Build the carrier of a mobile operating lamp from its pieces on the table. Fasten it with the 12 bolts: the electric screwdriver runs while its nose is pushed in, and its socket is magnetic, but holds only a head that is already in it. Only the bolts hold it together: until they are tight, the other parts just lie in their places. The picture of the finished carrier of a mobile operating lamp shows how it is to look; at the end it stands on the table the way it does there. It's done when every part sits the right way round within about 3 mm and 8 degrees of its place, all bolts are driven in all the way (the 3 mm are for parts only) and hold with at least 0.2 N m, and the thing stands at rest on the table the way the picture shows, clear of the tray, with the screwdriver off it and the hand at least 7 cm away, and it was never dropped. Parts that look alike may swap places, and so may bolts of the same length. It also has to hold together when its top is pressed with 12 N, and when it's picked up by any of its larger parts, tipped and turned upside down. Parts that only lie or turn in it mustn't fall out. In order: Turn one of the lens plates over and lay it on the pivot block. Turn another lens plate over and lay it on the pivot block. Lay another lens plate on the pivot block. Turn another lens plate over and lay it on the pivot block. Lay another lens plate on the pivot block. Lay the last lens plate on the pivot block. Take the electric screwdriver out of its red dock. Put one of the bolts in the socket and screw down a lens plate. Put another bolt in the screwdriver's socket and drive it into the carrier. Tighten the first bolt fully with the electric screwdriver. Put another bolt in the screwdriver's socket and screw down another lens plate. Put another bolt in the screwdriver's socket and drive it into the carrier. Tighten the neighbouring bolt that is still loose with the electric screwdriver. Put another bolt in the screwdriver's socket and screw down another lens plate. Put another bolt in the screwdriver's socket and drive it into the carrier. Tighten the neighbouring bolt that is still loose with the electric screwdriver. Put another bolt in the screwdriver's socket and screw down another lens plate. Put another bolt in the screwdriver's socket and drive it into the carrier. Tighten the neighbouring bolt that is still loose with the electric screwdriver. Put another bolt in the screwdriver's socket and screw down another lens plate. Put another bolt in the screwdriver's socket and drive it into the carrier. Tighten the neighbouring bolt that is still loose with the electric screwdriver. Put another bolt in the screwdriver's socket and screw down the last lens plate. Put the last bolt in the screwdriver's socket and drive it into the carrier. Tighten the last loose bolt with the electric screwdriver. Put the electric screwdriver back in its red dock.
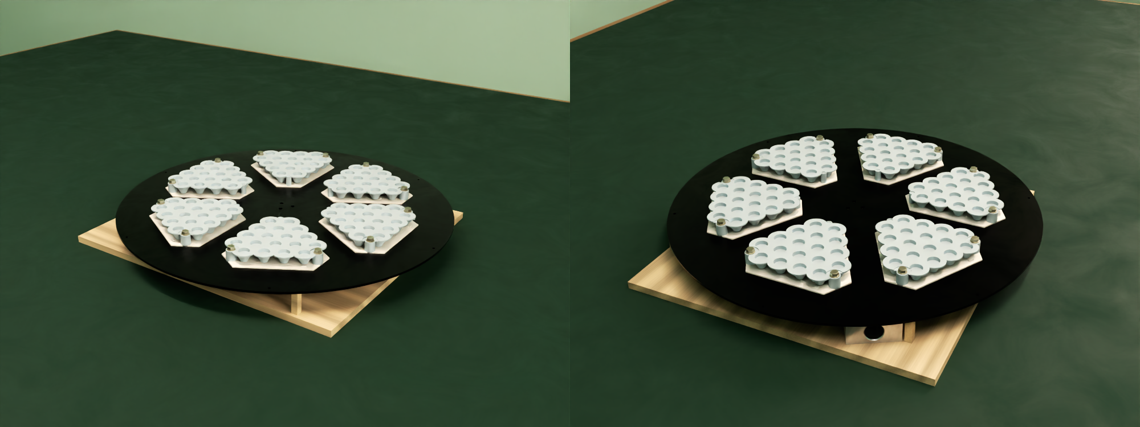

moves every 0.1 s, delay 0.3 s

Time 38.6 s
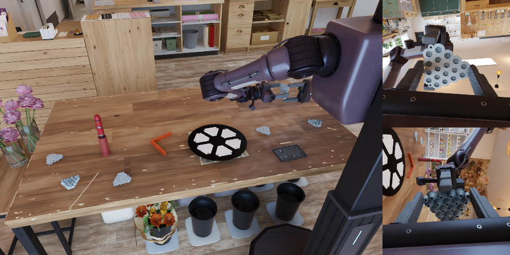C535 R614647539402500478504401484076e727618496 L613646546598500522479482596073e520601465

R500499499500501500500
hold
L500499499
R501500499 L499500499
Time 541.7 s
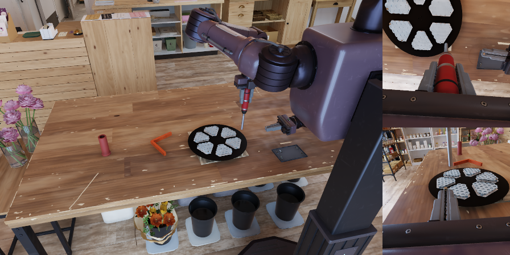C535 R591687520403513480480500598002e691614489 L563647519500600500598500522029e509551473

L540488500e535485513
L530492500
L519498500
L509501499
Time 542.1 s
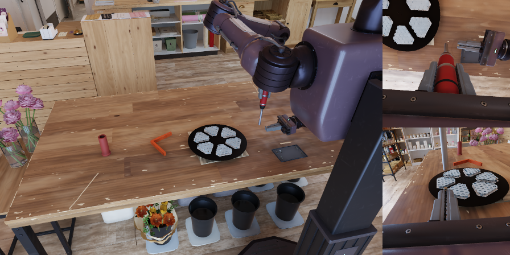C535 R591687520403513480480500598002e691614489 L584641520500600500598500521029e524547481

L502500499
hold
hold
hold
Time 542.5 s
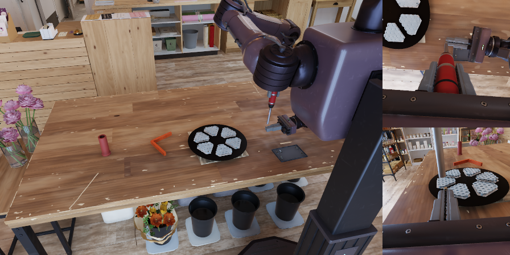C535 R591687520403513480480500598002e690614489 L592641520500600500598500521029e532545484

hold
hold
hold
hold
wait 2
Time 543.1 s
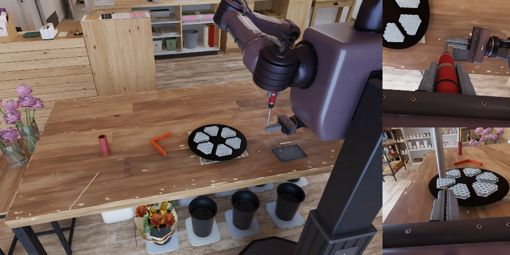C535 R591687520403513480480500598002e690614489 L592641520500600500598500521029e532545485

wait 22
L499502499
L499509499
L500511500
L500509499
L499505499
L499501499
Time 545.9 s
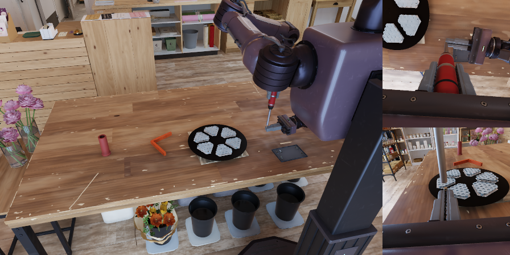C535 R591687520403513480480500598002e690614489 L592644521500600500598500521029e532547485

L499500499
hold
L498503499
L498507498
L498508498
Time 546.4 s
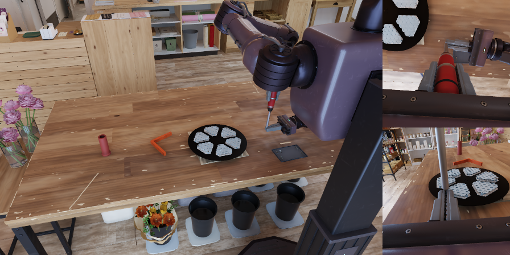C535 R591687520403513480480500598002e690614489 L592646521500600500598500521029e533548486

L498505498501501501500
R499495499 L498502498
L498498499
L499498499
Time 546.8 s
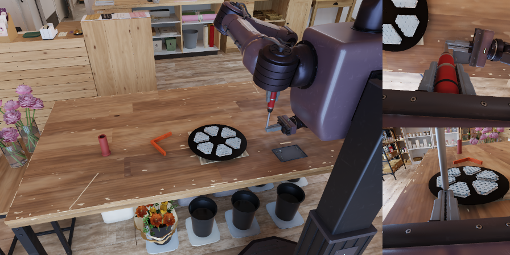C535 R591688520403514480480500598002e690614489 L592648521501600499598499521029e533549486

hold
L499500499
hold
hold
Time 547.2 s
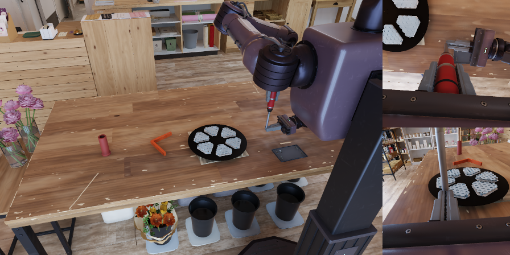C535 R591687521403513480480500598001e690614489 L591647521500600500598500520029e533549486

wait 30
R500499498500500500514
R500499498500500500508
hold
hold
R499498499
hold
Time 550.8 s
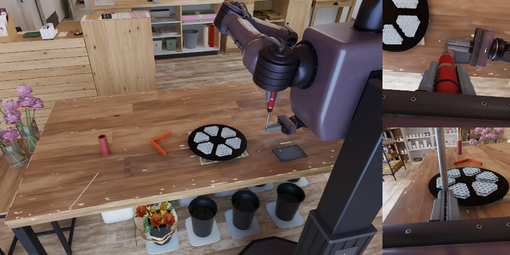C535 R591687520403513480480500598002e690614489 L591647521500600499598500520029e533549486

hold
hold
R502499499 L497499498
R511502501498500499500 L489496496
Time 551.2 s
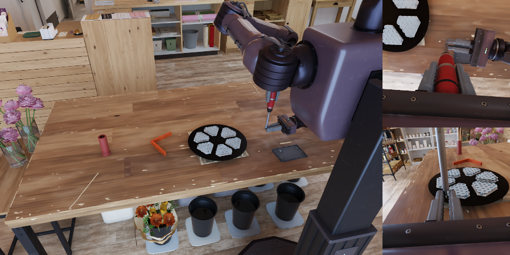C535 R591687521403513480480500598008e690614489 L591647521500600500598500520029e533549486

R519505502493501496500 L478494493
R515506501482504490500 L468497490e476494489
R508505498473506485500 L461502488
R504505496470508483500 L459506485
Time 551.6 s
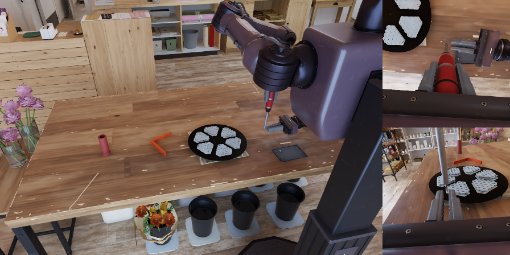C535 R595688521403514480480503598008e691614489 L588647520500600500598500520029e531549485

R503505496469509482500 L459508482
R503505496469511482500 L459509481
R504505497469512482500 L458509483e472502478
R504505496470514482500 L459509484
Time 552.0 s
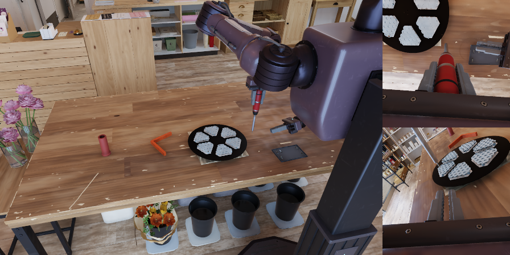C535 R598691521406528481496545589008e696611488 L571649515500600500598500520029e518547478

R504504497471515482500 L459510484
R503504497471517483500 L459509483
R503505498472519483500 L459508482
R504505496473520483500 L461511484e478512473
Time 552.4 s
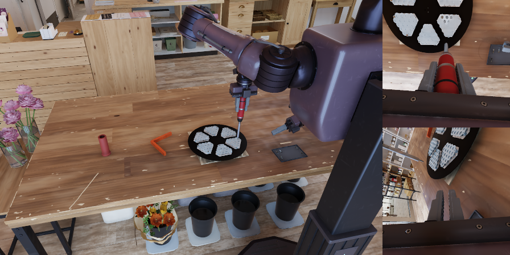C535 R600693520411543482524575561008e700610487 L555653509500600500598500520029e504548468

R504504495474520483500 L468515487e482520477
R504505496475522483500 L481516492
R504505497475524484500 L493514497e498514499
R505505497476525484500 L500507500
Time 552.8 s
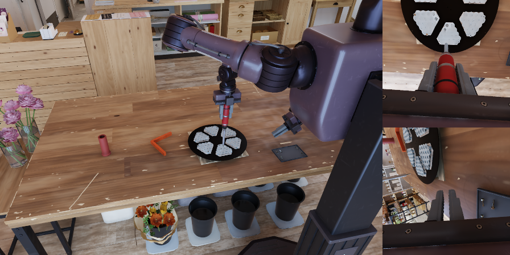C535 R602696519421560484559580508008e702610485 L535659501500600500598500520029e492552455

R505505498478526484500
R505504497479527484500
R504504496480527485500
R504503496482528485500
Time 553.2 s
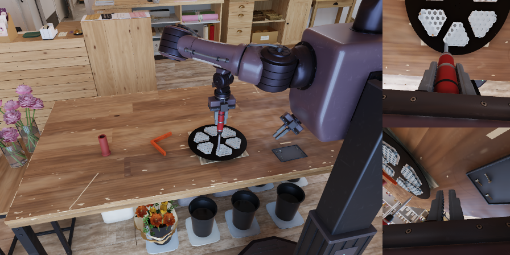C535 R603699518433573486570556456008e701612484 L532664500500600500598500520029e489558451

R505504496483530485500
R504505496484531485500
R504504496485532485500
R505503497486533486500
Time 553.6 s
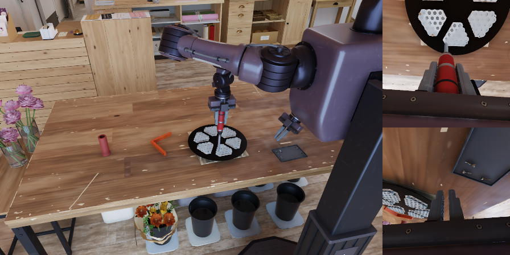C535 R605701517447584489551522417008e699615483 L532664500500600500598500520029e489558451

R506504497488533486500
R506504498490533486500
R506503498491534487500
R506503497492535487500
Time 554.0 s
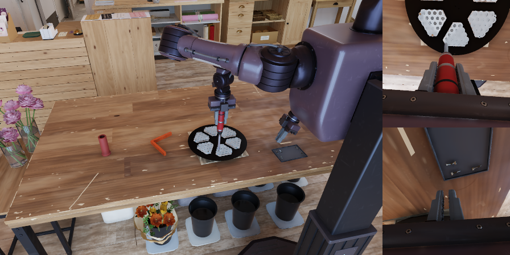C535 R607702516460591492512496401008e695618482 L532664500500600500598500520029e489558451

R505503497494535487500
R505503498496535488500
R506503497497535488500
R506502497498533489500
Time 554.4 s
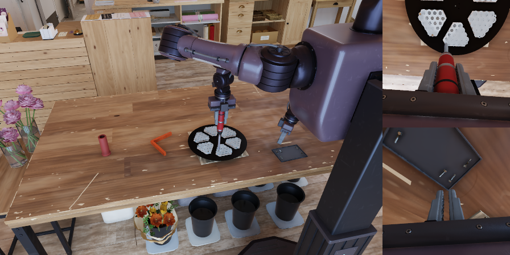C535 R610704515476597495458485410008e689622481 L532664500500600500598500520029e489558451

R505503498500529491500
R504505499501521493500
R503507498500513496500
R502504498500506498500
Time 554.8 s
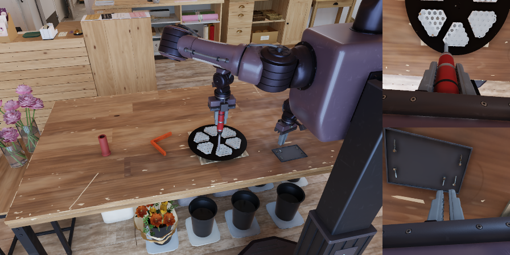C535 R612706514493600499417493445008e682626479 L532664500500600500598500520029e489558451

hold
hold
hold
hold
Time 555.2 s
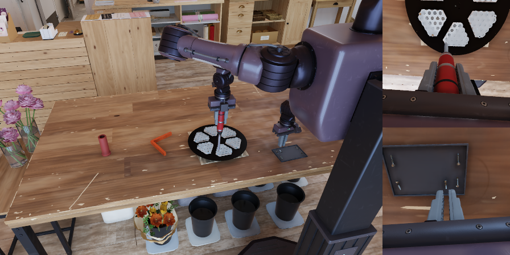C535 R612708514500600500406500466008e678627478 L532664500500600500598500520029e489558451

hold
hold
R501500499
hold
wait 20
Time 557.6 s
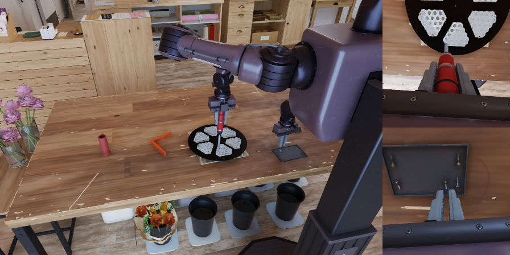C535 R612708514500600500406500465008e678627478 L532664500500600500598500520029e489558451

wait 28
R501501500500501500500 L501499499
R502509501500504500500 L501501498
R502514501500506500500 L501503498
R502514499500505500500 L500503499
R501510499 L500502499
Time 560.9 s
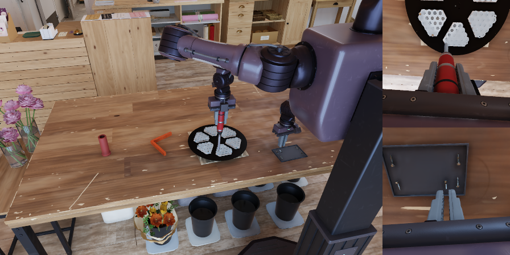C535 R612709514500600500406500467008e678627478 L532664500500600500598500520029e489558451

R501507499 L501501498
R501504499 L501500498
R500502499 L501501499
R500502499 L501501499
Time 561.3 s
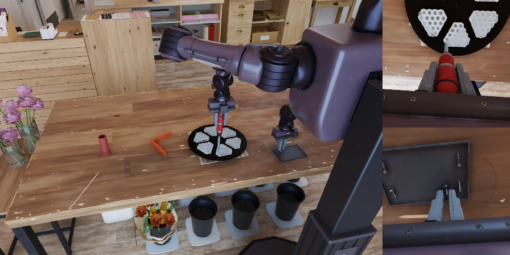C535 R613715514500600500404500472008e677628477 L531666500500600500598500520029e489559451

hold
R501501499
R500500499500500501492
R501500499
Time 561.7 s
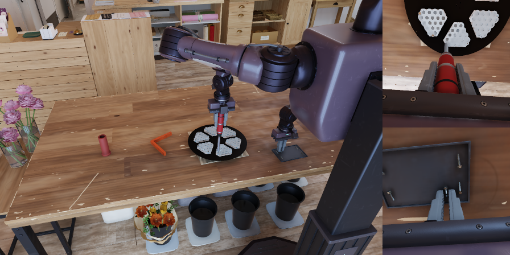C535 R613716514500600500404500472008e677628477 L531667499500600500598500520029e489560451

hold
hold
hold
hold
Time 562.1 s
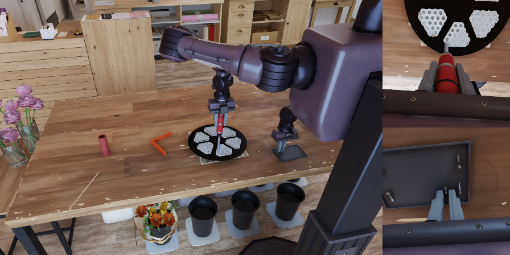C535 R613717514499600500404499472008e677628476 L531667499500600500598500520029e489560451

hold
hold
hold
hold
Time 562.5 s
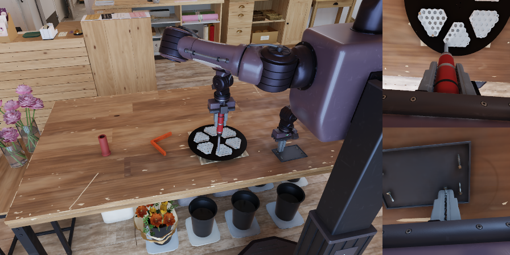C535 R613717514499600500404499472002e678628476 L531667499500600500598500520029e489560451

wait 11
L501499499
L501497499
L501496499
hold
L501497500
L501498500
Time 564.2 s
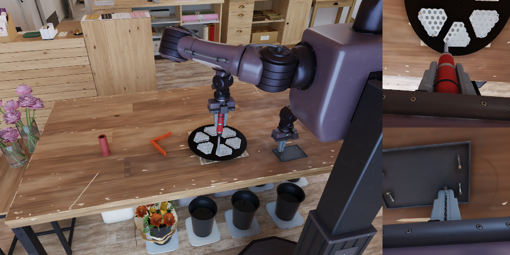C535 R613717514500600500404499472002e678628476 L531666499500600500598500520029e489560451

L501499499
L501500499
L501501499
L501501499
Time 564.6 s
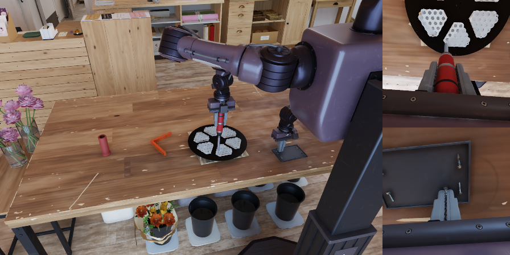C535 R613717514499600500404499472002e678628476 L531666500500600500598500520029e489559451

L502500499
hold
hold
hold
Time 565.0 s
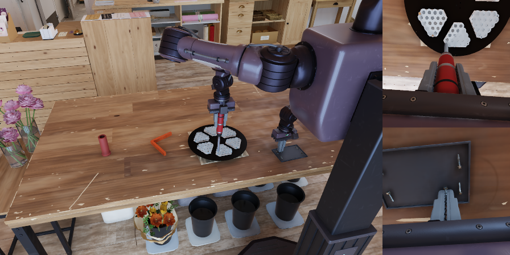C535 R613717514499600500404499472002e678628476 L531667500500600500598500520029e489560451

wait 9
L501499499
L500500499
L500501498
L500502498
L500502498
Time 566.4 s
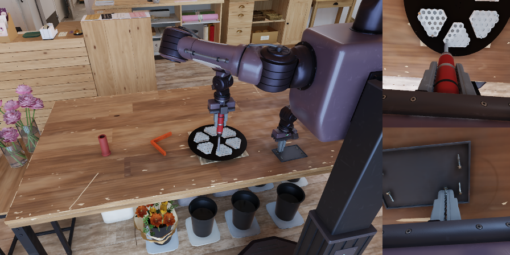C535 R613717514499600500404499472002e678628476 L531667500500600500598500520029e489560452

hold
L501500499
hold
L502500499
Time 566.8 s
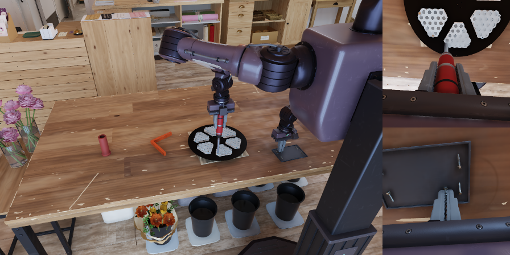C535 R613717514499600500404499472002e678628476 L531669499500600500598500520029e489561451

hold
hold
hold
hold
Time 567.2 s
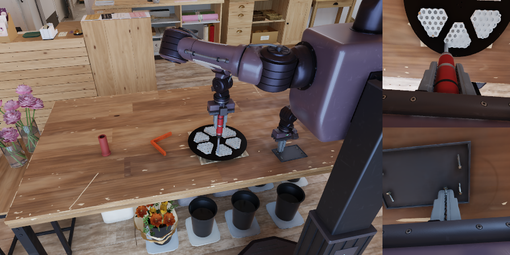C535 R613717514499600500404499472002e678628476 L531669499500600500598500520029e489561452

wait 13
L502500499
L503500499
L504500498
hold
L503499498
hold
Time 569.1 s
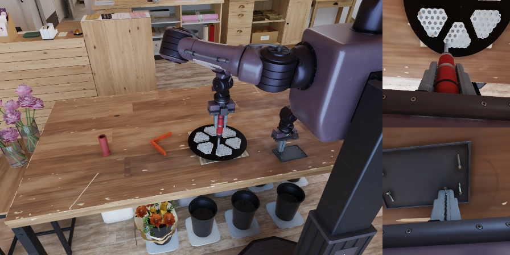C535 R613717514499600500404499472002e678628476 L531669499500600500598500520029e490561452

hold
L501499499
L499498500
hold
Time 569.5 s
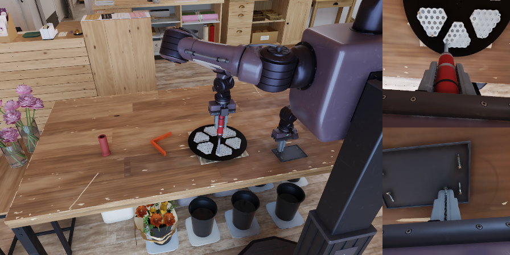C535 R613717514499600500404499472002e678628476 L532669499499600501598501520029e490561452

hold
L501498499
hold
hold
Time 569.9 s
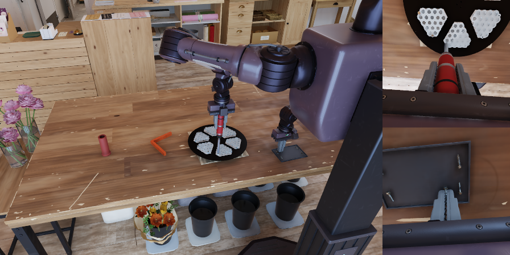C535 R613717514499600500404499472002e678628476 L531669499500600500598500520029e489561452

hold
hold
hold
hold
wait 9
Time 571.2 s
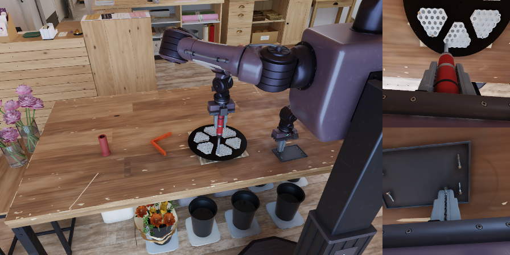C535 R613717514499600500404499472002e678628476 L531669499500600500598500520029e489561452

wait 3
R501498499 L501499499
R501489499501499500500 L501500499
R501479499500496501500e503496505 L501501499
R499479499499485504500 L501502499
R497483500499474508500 L501504499
R495489501501467511500
R493493502502464512500
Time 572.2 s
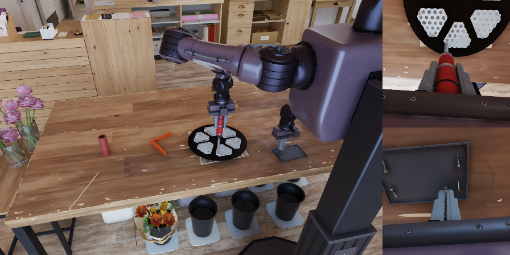C535 R613713514499600501404499471002e679627477 L531669499500600500598500520029e489561452

R493495502503464512500 L501502498
R494494502505464513500 L500503498
R494494502507465513500
R494495501508465513500
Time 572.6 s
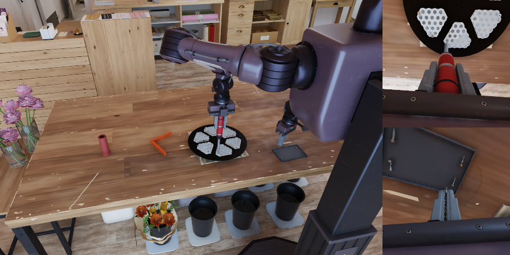C535 R611707514487599498426489434002e685624480 L531670499500600500598500520029e490561452

R493495501510465514500 Le500507500
R494494501511466514500e511490505 L500503499
R494494500513467514500 Le500506501
R493494501514468515500
